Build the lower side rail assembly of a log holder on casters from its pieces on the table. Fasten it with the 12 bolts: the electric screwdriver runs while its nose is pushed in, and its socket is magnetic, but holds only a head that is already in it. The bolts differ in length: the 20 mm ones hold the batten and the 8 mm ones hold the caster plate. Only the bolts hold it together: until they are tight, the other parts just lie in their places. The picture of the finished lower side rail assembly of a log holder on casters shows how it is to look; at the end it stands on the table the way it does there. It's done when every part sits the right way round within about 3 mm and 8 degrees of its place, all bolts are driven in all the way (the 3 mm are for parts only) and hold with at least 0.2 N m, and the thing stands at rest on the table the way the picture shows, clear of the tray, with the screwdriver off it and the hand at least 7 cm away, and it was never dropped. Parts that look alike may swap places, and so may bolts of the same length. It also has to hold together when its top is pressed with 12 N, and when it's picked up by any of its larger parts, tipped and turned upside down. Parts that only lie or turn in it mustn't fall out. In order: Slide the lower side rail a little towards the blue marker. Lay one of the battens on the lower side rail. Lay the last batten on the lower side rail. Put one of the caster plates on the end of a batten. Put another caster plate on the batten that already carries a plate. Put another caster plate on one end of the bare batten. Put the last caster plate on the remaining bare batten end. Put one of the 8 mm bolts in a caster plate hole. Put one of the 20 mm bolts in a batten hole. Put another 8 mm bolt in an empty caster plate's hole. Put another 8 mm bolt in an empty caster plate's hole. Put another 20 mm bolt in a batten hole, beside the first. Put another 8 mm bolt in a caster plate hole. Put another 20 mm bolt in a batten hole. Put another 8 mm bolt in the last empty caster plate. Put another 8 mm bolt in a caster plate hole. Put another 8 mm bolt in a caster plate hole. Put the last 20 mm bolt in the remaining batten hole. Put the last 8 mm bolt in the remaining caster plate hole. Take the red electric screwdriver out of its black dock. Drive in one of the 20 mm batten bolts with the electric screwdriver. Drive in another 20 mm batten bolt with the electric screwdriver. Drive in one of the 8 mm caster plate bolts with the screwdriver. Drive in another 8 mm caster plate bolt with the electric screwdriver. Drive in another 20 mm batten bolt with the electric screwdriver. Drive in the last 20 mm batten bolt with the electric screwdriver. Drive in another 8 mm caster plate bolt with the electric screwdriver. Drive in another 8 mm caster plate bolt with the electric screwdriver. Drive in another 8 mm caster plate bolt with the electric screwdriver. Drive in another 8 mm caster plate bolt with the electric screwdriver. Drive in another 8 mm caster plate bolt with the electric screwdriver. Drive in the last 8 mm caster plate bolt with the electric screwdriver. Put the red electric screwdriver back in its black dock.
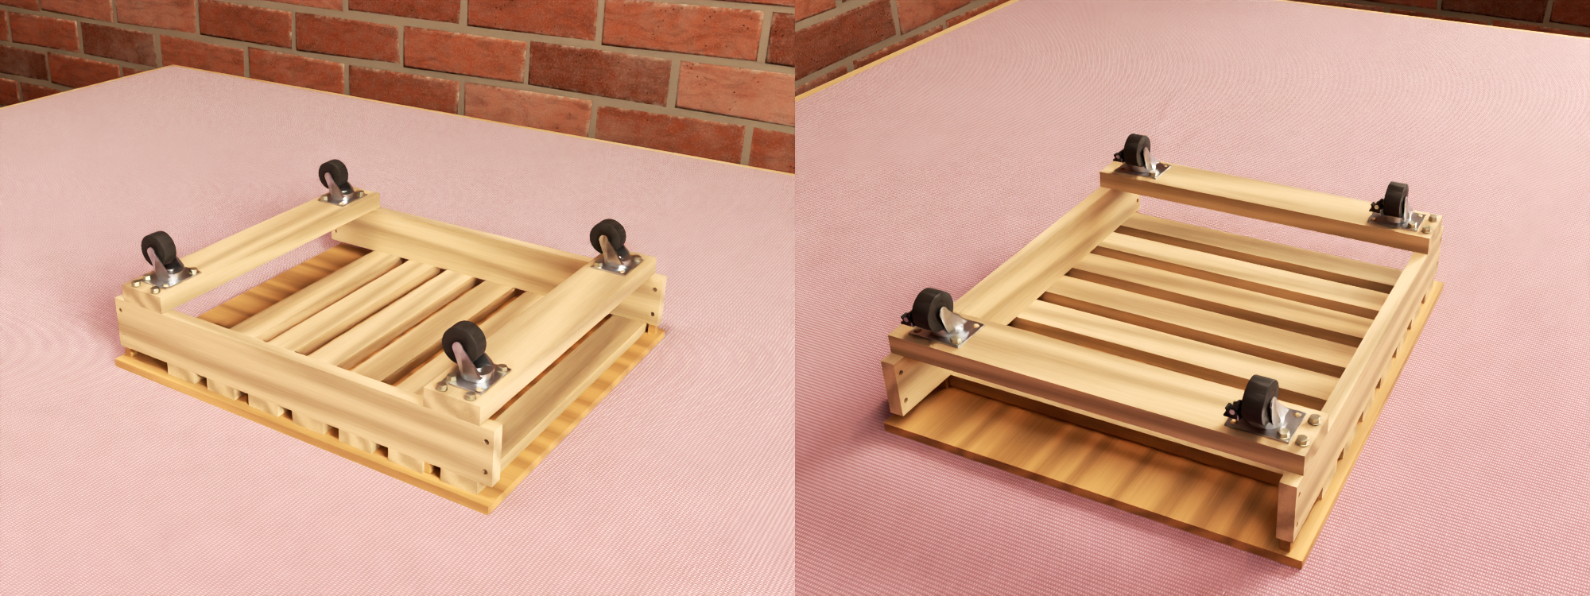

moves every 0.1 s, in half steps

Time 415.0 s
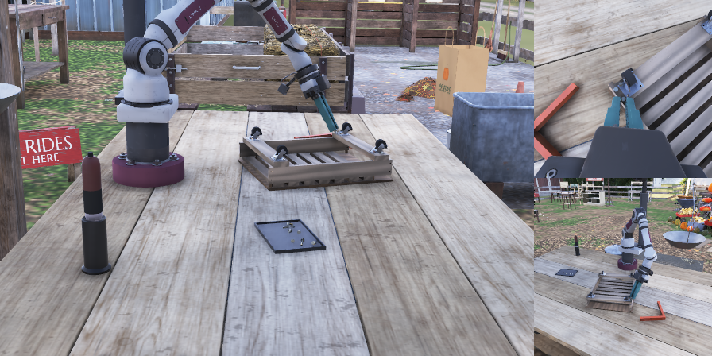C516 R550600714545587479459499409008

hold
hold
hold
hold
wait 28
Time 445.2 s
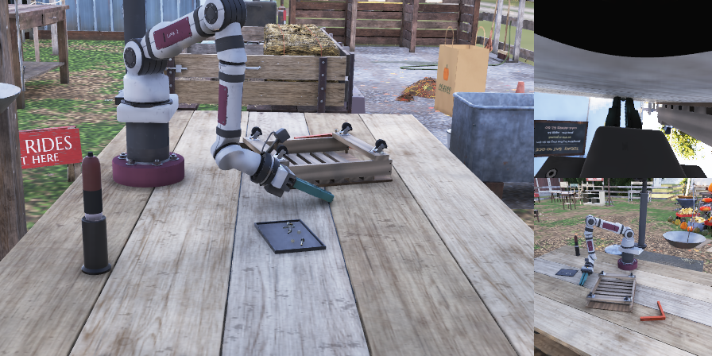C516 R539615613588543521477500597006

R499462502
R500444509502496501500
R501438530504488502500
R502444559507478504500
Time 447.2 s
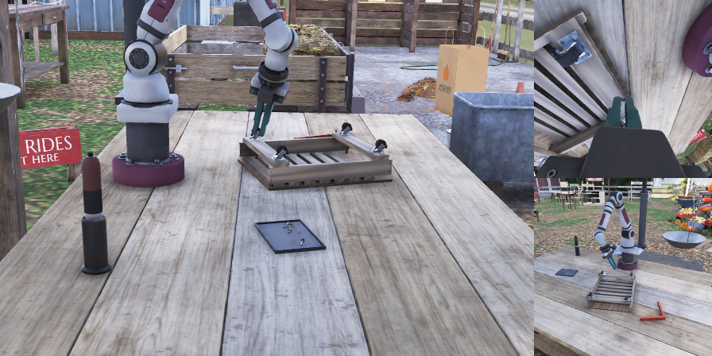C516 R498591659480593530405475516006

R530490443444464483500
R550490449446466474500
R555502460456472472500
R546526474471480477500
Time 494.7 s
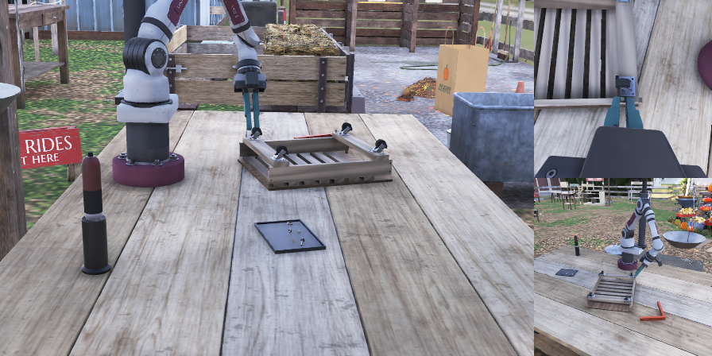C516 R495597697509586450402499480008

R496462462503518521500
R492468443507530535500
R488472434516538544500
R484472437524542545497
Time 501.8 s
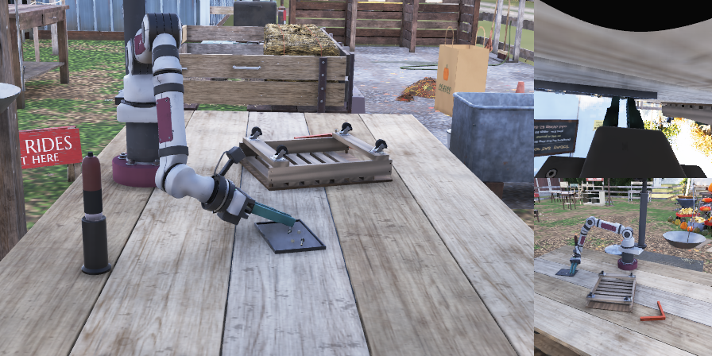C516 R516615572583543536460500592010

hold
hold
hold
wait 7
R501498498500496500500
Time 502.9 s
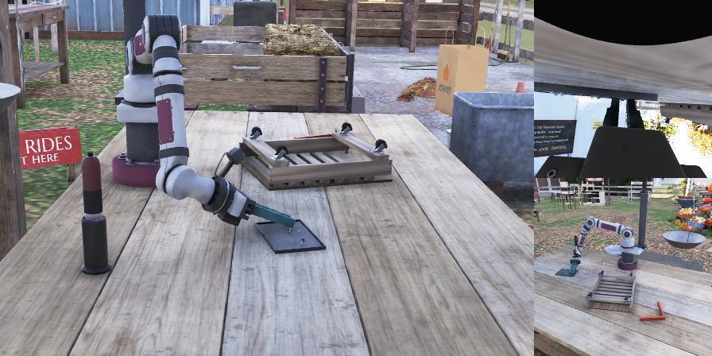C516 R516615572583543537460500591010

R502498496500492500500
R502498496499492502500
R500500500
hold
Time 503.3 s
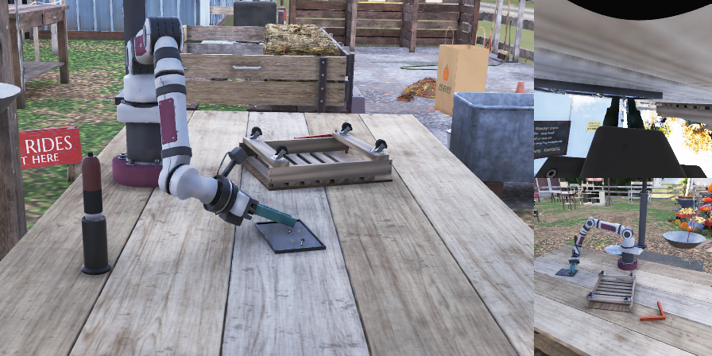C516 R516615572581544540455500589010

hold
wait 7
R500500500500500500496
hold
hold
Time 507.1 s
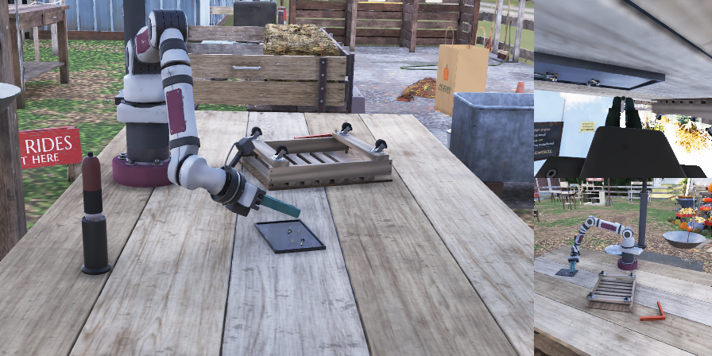C516 R520610576576545546448499586006

R551474568497462514500
R556478581496456518500
R552480584493454519500
R546478583492452521500
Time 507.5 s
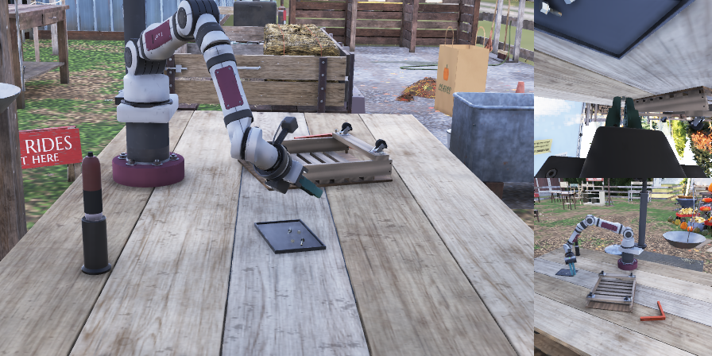C516 R531605593551557565424493565006

R545474580487452522500
R545472580484454523500
R545472580480456523500
R543474579475456523500
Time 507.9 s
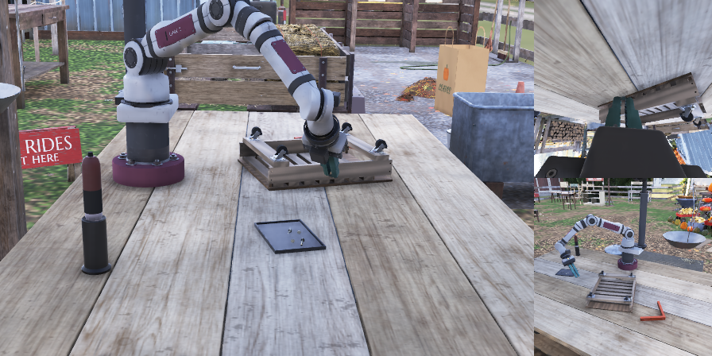C516 R540600611516572567409485538006

R543472577470460521500
R544470573467462517500
R548470570464464514500
R551472568463468511500
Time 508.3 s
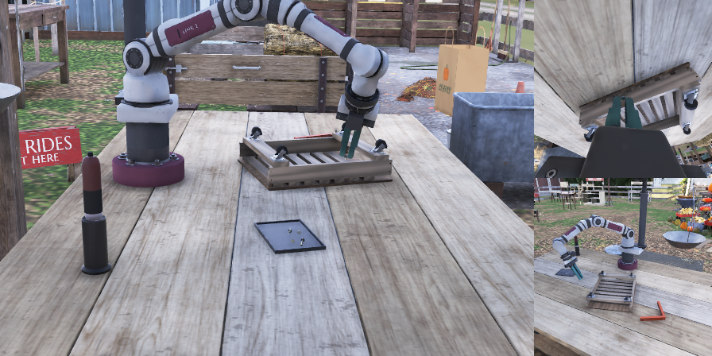C516 R549594627489588547403480515006

R551474568462472506500
R551474569462474501500
R552472570462478497500
R551472572463482493500
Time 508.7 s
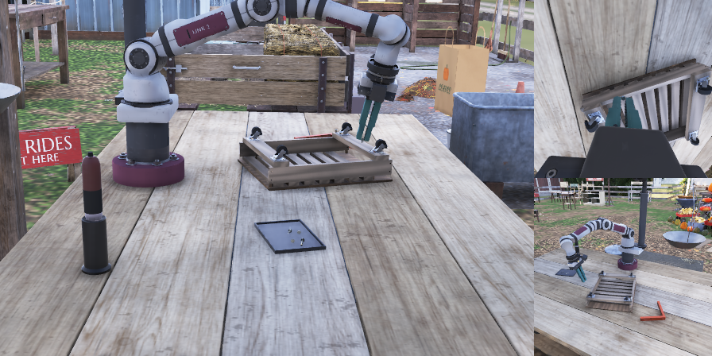C516 R558589640482596520402481504006

R549476577465484489500
R547480581465484485500
R543486581469486482500
R535492578474490480500
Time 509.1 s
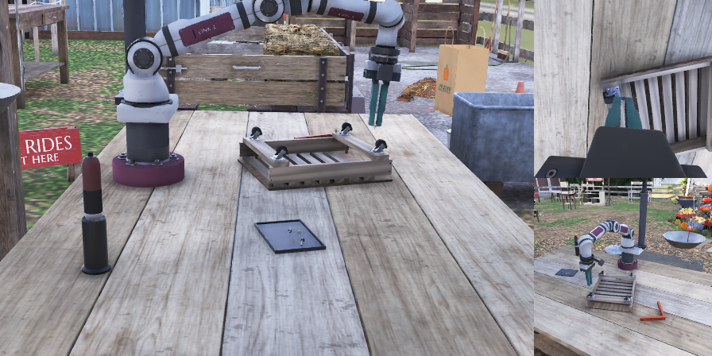C516 R568584659493599491400492496006

R526514560481492484500
R520536541488494488500
R511550519495498493500
R504554506
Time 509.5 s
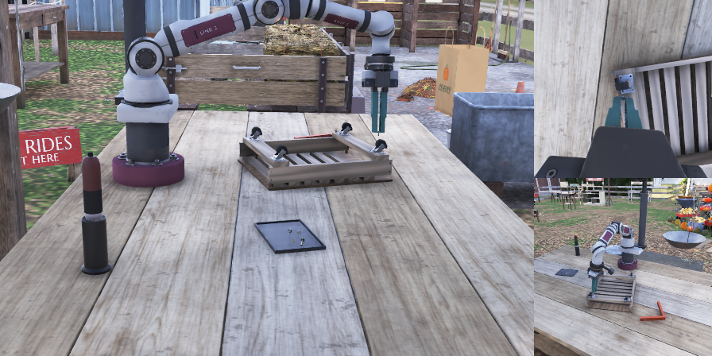C516 R571591666500598482400499493006

R501548498501500498500
R499536497
R499518497
R501504498
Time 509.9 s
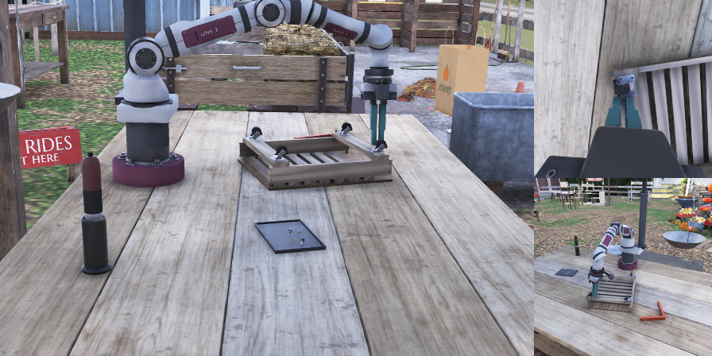C516 R571598666501598482400500493006

hold
hold
hold
R500500500
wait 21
R500502500
R500504500
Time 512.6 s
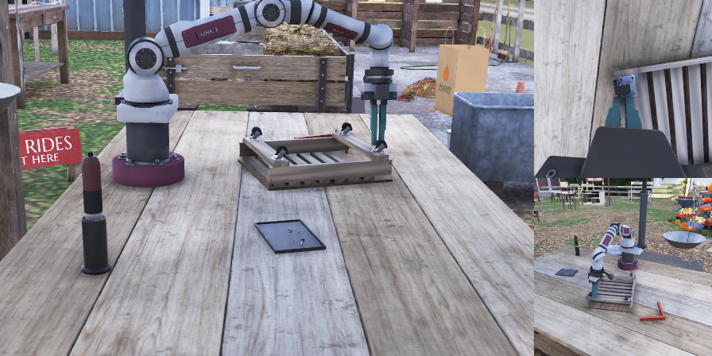C516 R572598666501598482400500494006

R500504500
R501506498
hold
hold
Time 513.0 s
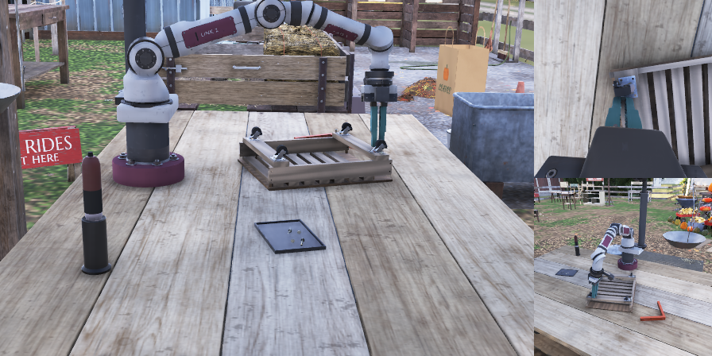C516 R572600666501598482400500494006

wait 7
R500502500
R502508501
hold
hold
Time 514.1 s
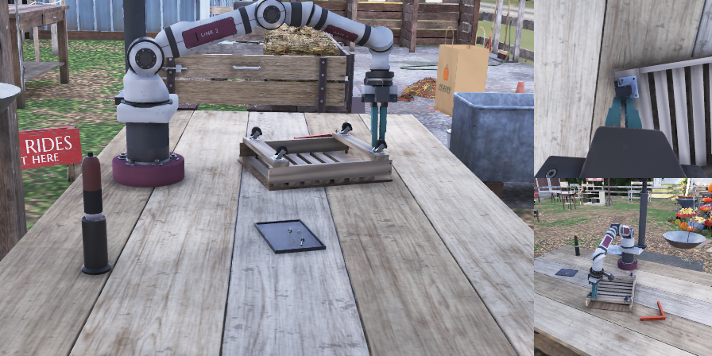C516 R572600666501598482400500494006

hold
hold
hold
hold
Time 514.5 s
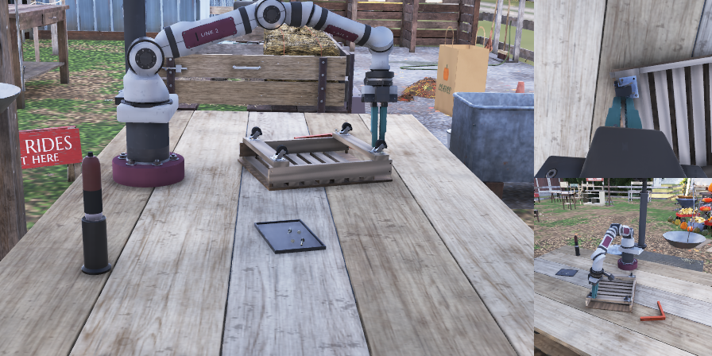C516 R572600666501598482400500494006

hold
hold
R498506499500500500500
hold
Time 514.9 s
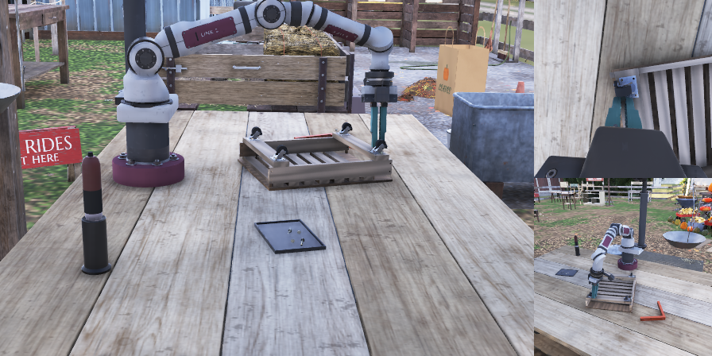C516 R572600666501598482400500493006

R500502500
R500500500
R500498500
hold
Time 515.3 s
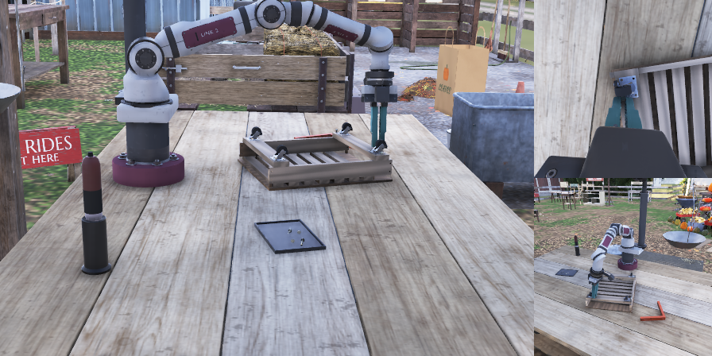C516 R572600666501598482400500494006

R500498500
hold
hold
hold
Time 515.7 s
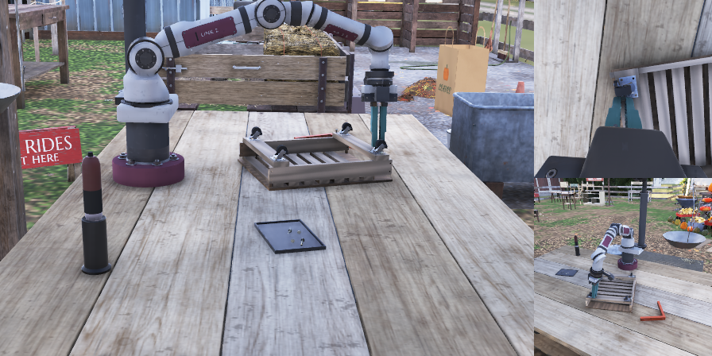C516 R572600666501598482400500494006

hold
hold
hold
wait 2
R500502500
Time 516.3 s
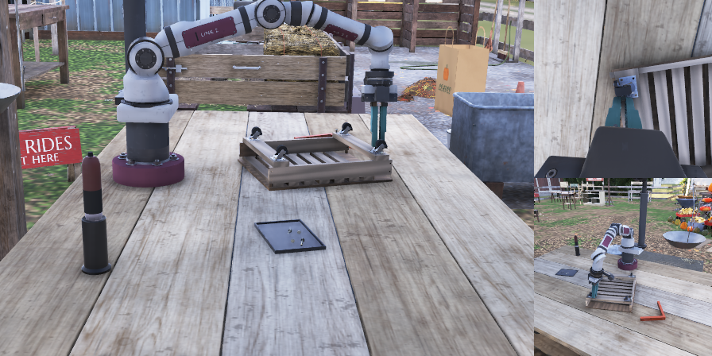C516 R572600666501598482400500494006

R500506500
hold
hold
hold
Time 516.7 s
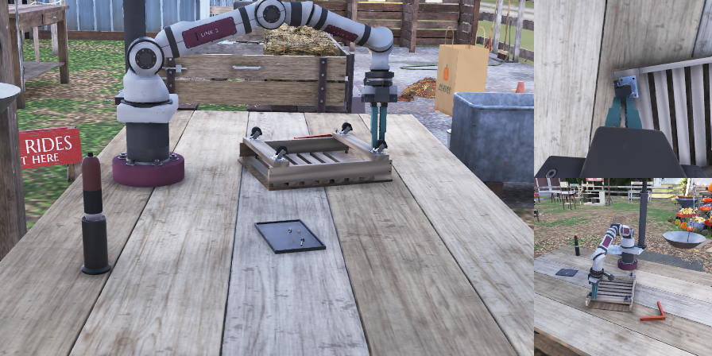C516 R572600666501598482400500494006

hold
hold
hold
hold
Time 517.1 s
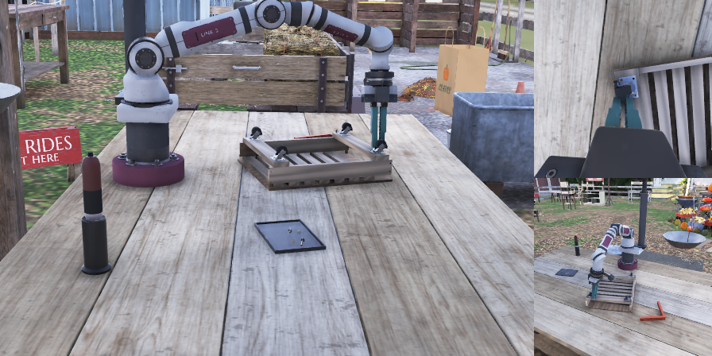C516 R572600666501598482400500494006

hold
hold
hold
R500500500
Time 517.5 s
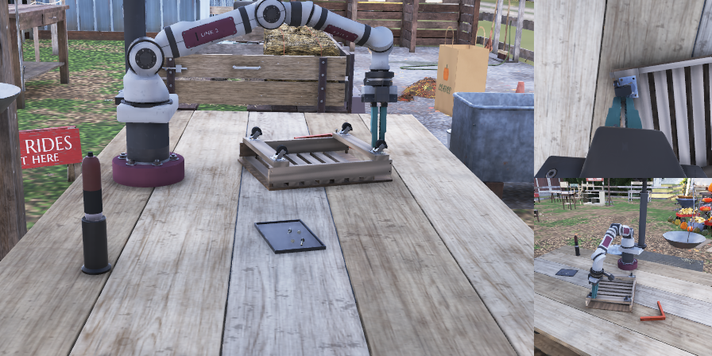C516 R572600666501598482400500494006

R500496500
hold
hold
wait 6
R498500499
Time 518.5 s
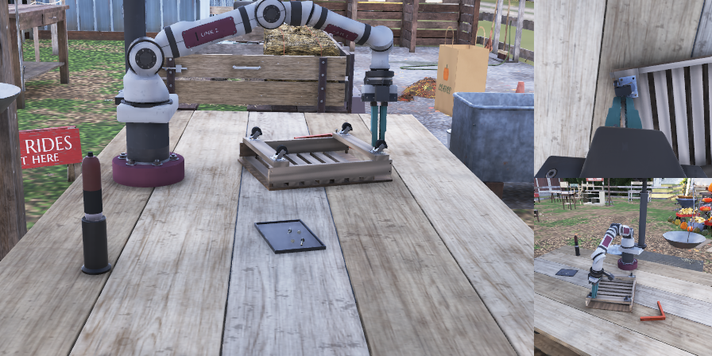C516 R572599666501598482400500494006

hold
R499498497
hold
hold
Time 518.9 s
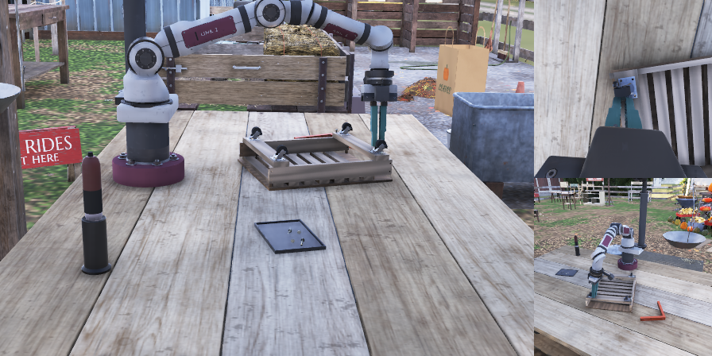C516 R572599665501598482400500494006

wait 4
R500502500
R499506502
R499508502
hold
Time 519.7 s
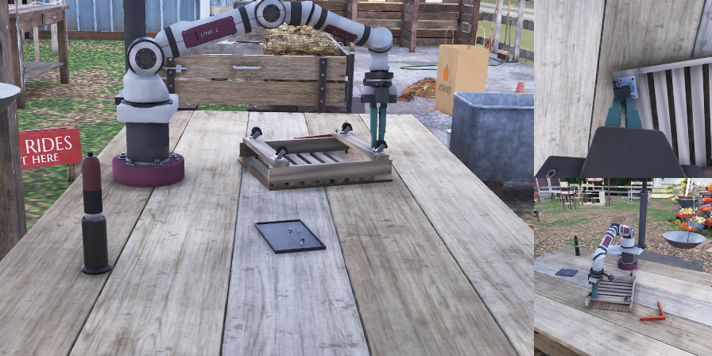C516 R572600665501598482400500494006

hold
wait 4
R500502500
R500504500
R498504499
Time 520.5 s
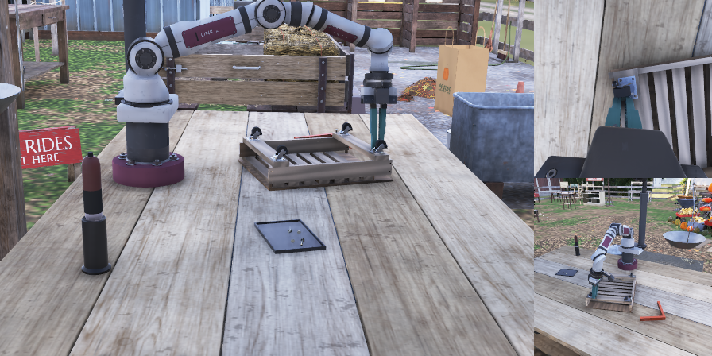C516 R572601665501598482400500494006

hold
hold
hold
hold
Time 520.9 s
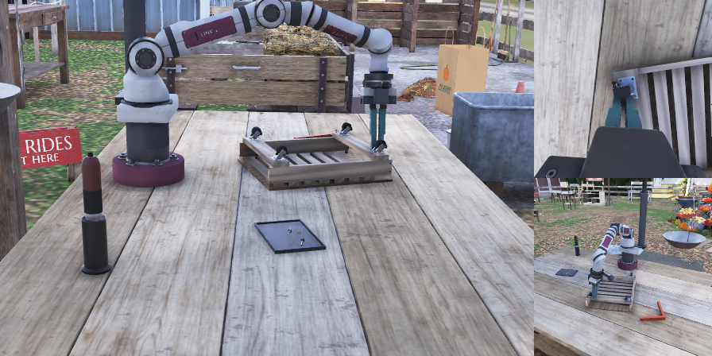C516 R571601665501598482400500494006

R500500500500500500503
hold
hold
hold
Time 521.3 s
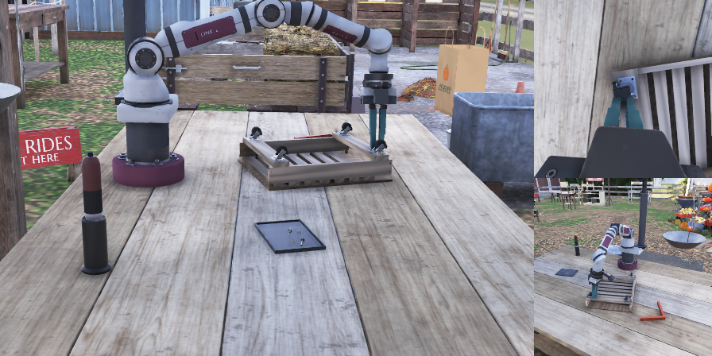C516 R571601665501598482400500494008

hold
hold
hold
hold
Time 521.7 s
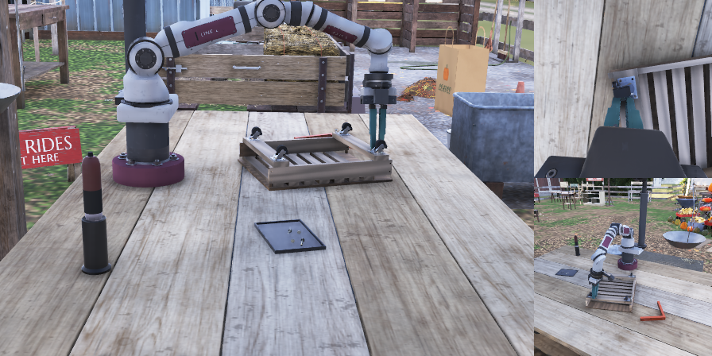C516 R571601665501598482400500494008

hold
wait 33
R500498500
R500486500
R500470500
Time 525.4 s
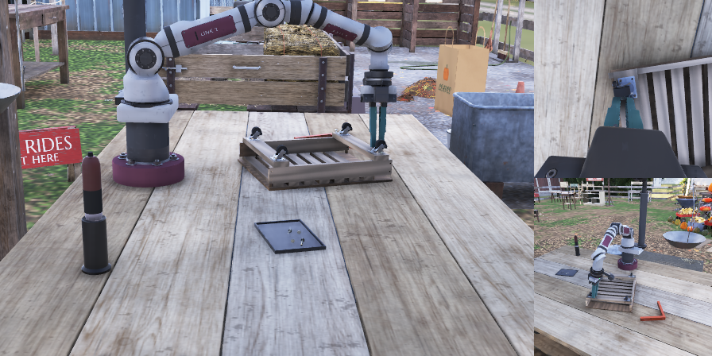C516 R571599665501598482400500493008

R500456496499498502500
R499450484501494503500
R498458454502486505500
R496474427503476508508
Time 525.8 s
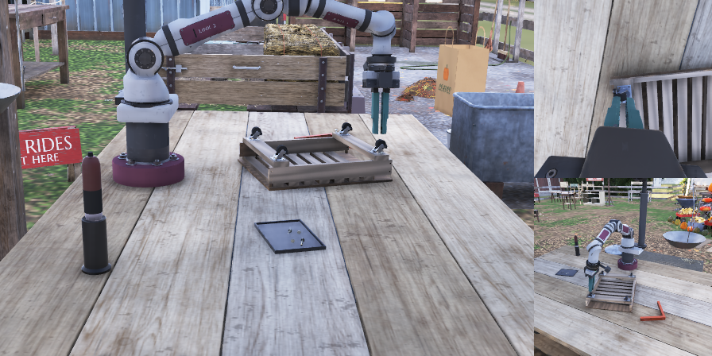C516 R571590659500599483401498486008

R494492408502470510500
R490506402504466511500
R482516400504464511500
R479518398505464509500
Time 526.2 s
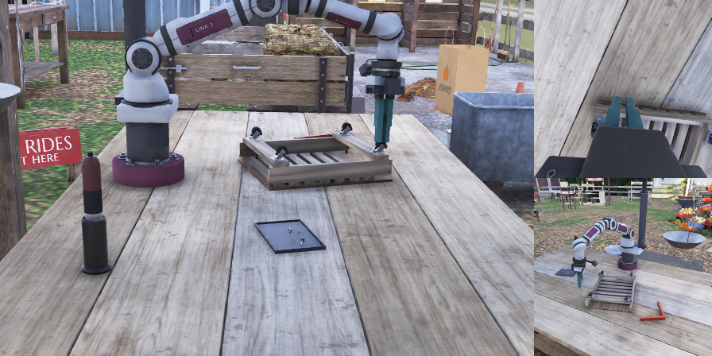C516 R569591638497599486408492461008

R475518396505464507500
R471516396505464507500
R466514401505464507500
R463512404504464506500
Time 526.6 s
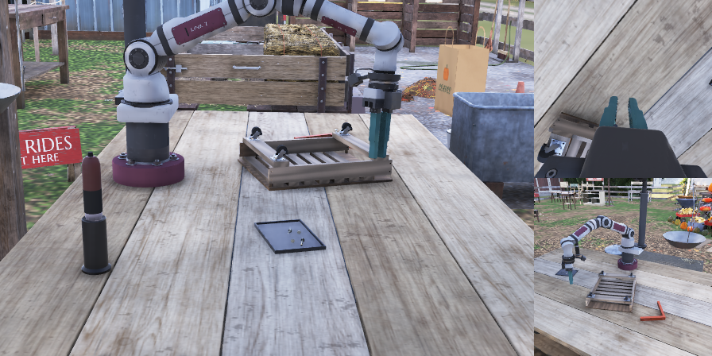C516 R563595616496599491423491437016

R458516408505464504500
R453518405505464504500
R448518407505464503500
R443516412505464503500
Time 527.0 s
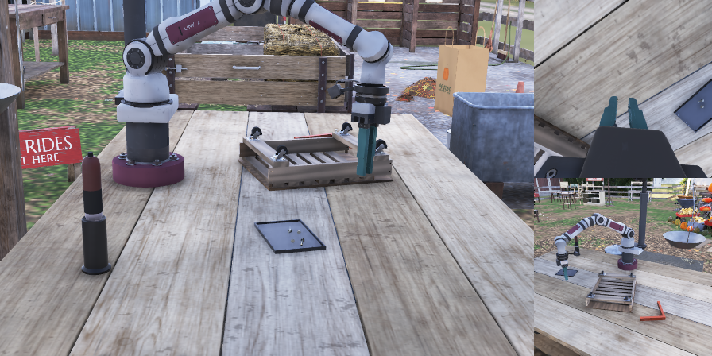C516 R553598596497600494442493419016

R439516416505464503500
R434516421504464502500
R429516423504464500500
R423516424504464500500
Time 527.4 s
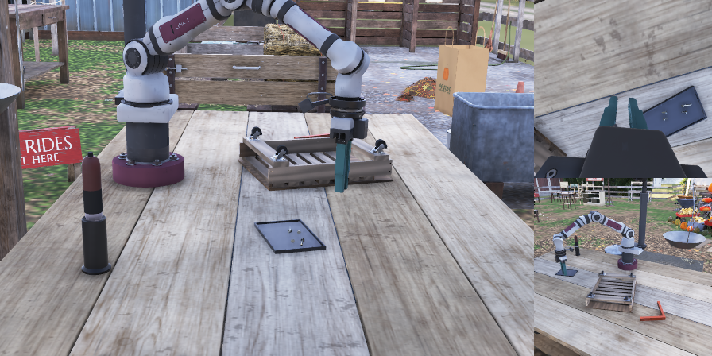C516 R538602579498600498466497406016

R420518427503464499500
R420518432503466499500
R429522441503470499500
R439528452500474500500
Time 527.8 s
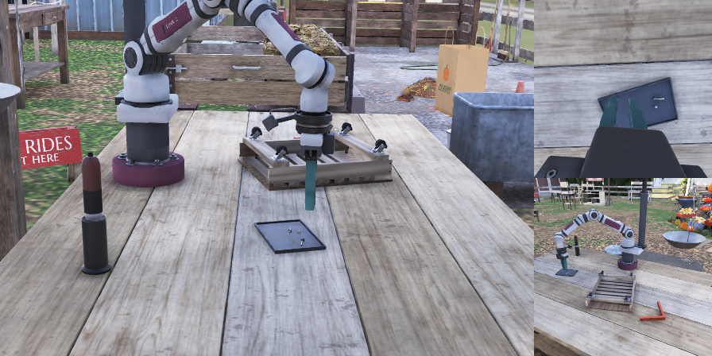C516 R523606565500600500489500401016

R463532471500484500500
R486530487
R497518496
R500506500497500501500
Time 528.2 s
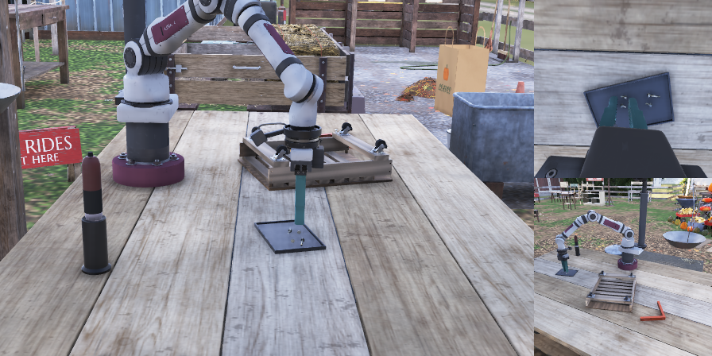C516 R519611562500600500494501400016

hold
hold
hold
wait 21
R500506500500498500500
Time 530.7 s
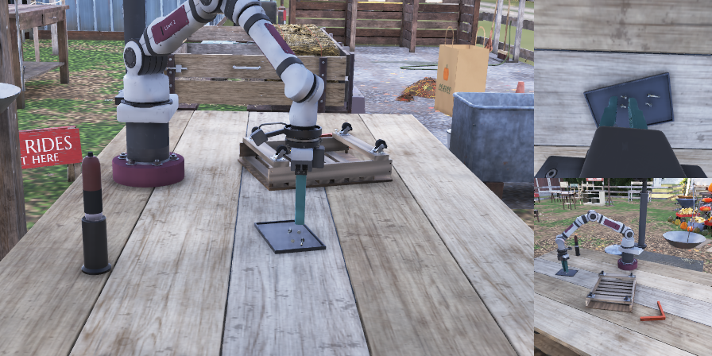C516 R519611562500600499494499400016

R498514499500496500500
R498518499500496500500
R498520499
R500520500
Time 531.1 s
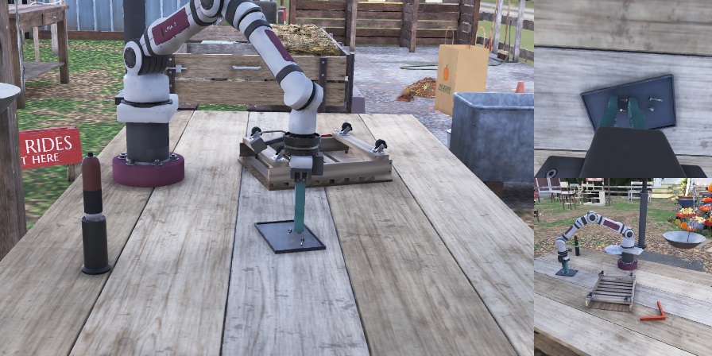C516 R519616562500600500496500400016

R500516500
R500508500
hold
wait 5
R500500500500500500492
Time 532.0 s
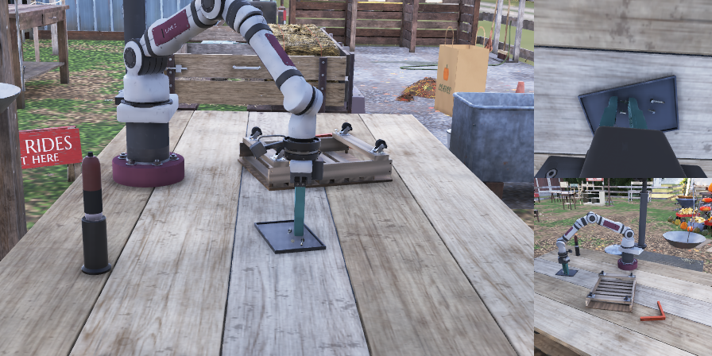C516 R519617562500600499496499400016

hold
hold
hold
R500500500500500500496
hold
hold
R500500500500500500504
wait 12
R500496500
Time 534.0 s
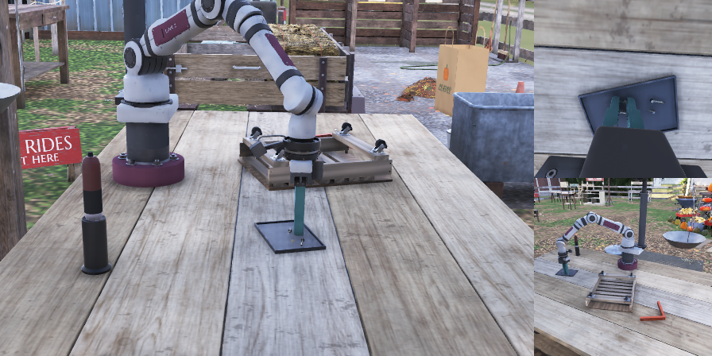C516 R519617562500600499496499400011

R503488504
R509480513500502500500
R525480535500508500500
R540486555502514501500
